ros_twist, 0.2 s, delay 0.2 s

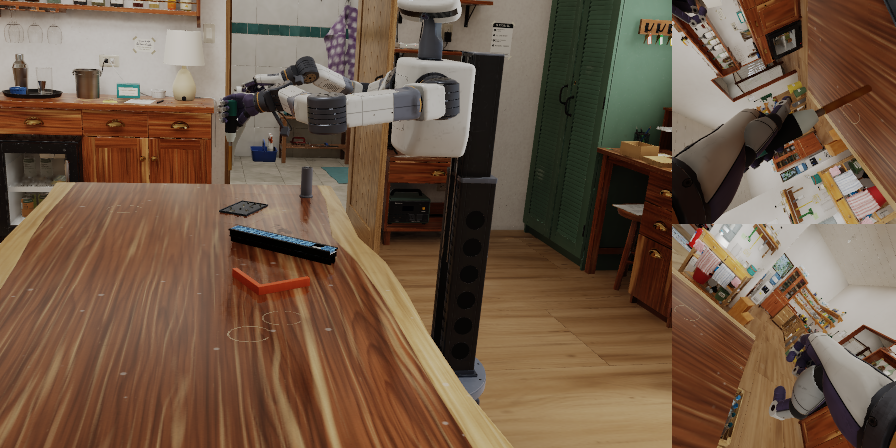R 562 -381 302, 47 -14 -87, 88 4 47, 26, tips 16 19 106, 17 76 107, 6 44 74, -10 40 66, -21 39 60. L 672 -14 287, 91 25 -34, -25 97 7, 0, tips 64 -96 78, 21 -44 91, 5 -38 82, -11 -35 74, -27 -36 70. Base. Camera 586 2027 574, -13 -95 -28, -99 12 5

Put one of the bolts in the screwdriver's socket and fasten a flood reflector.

right_twist: {linear: {x: 0.000, y: 0.000, z: 0.000}, angular: {x: 0.00, y: 0.00, z: 0.00}}
right_gripper: {position: 0.026}
right_thumb: {thumb_x: 0.000, thumb_y: 0.000, thumb_z: 0.000}
right_index: {index_x: 0.000, index_y: 0.000, index_z: 0.000}
right_middle: {middle_x: 0.000, middle_y: 0.000, middle_z: 0.000}
right_ring: {ring_x: 0.000, ring_y: 0.000, ring_z: 0.000}
right_little: {little_x: 0.000, little_y: 0.000, little_z: 0.000}
left_twist: {linear: {x: 0.000, y: 0.000, z: 0.000}, angular: {x: 0.00, y: 0.00, z: 0.00}}
left_gripper: {position: 0.000}
left_thumb: {thumb_x: 0.000, thumb_y: 0.000, thumb_z: 0.000}
left_index: {index_x: 0.000, index_y: 0.005, index_z: -0.007}
left_middle: {middle_x: 0.000, middle_y: 0.000, middle_z: 0.000}
left_ring: {ring_x: 0.001, ring_y: 0.000, ring_z: -0.005}
left_little: {little_x: 0.000, little_y: 0.000, little_z: 0.000}
cmd_vel: {linear: {x: 0.000, y: -0.039}, angular: {z: 0.15}}
